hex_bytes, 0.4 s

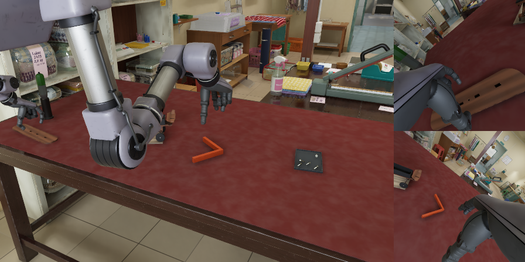R 44 389 944, 0 100 0, 46 0 89, 96, tips 15 -12 123, 26 106 124, 5 106 125, -11 40 66, -27 38 59. L -717 586 1312, 0 100 -1, -48 -1 -88, 43, tips 15 -7 120, 24 -87 121, 5 -44 74, -11 -40 66, -27 -37 59. Base. Camera 1391, 0 43 90, 100 1 0

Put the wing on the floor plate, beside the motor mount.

8008008008008008000008008008008008008008008008008008008008008008007F98109378008008008A77FD812812800800800800800800800800800800800800800800800
